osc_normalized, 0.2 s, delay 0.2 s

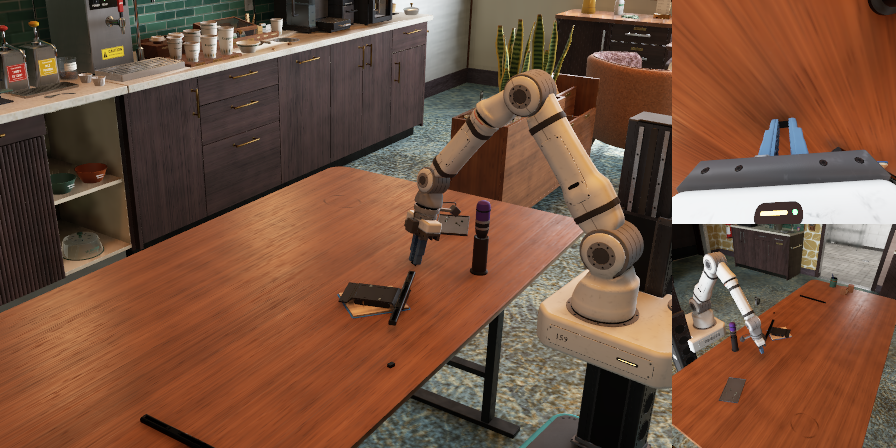R 112 -509 21, 19 -8 -98, 40 92 1, 13. Base. Camera 1685 611 930, -69 -62 -39, -67 74 0

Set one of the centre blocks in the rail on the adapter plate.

[-0.005, 0.006, -0.002, -0.061, -0.146, -0.002, 1.00, 0.000, 0.000, 0.000]
